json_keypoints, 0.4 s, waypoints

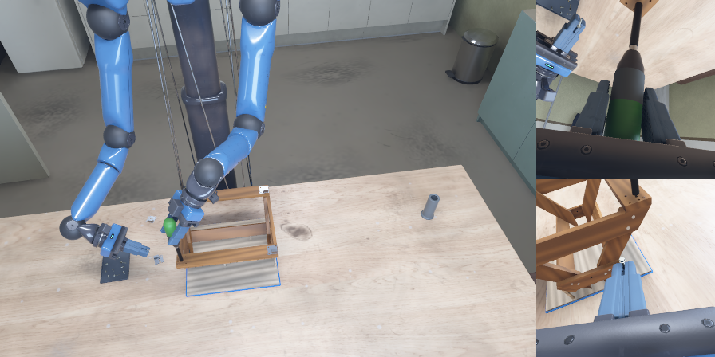R 496 -222 936, 24 87 -43, 97 -26 0, 2. L 562 -108 1098, 27 -59 -76, 91 42 -1, 39. Base. Camera 1253 102 2051, -67 7 -74, 13 99 -3
{"right": {"points": [467.6, -326.3, 987.7, 485.4, -219.0, 935.9, 506.5, -224.7, 935.9]}, "left": {"points": [529.3, -36.9, 1189.2, 588.2, -95.4, 1097.8, 535.1, -120.2, 1098.2]}, "base": [0.0, 0.0, 0.000]}

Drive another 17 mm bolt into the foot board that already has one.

{"right": {"points": [467.6, -327.4, 987.2, 486.0, -220.4, 935.0, 505.3, -225.5, 935.2]}, "left": {"points": [530.2, -36.9, 1185.1, 584.0, -97.7, 1093.5, 539.6, -118.0, 1093.9]}, "base": [0.0, -0.1, 0.000]}
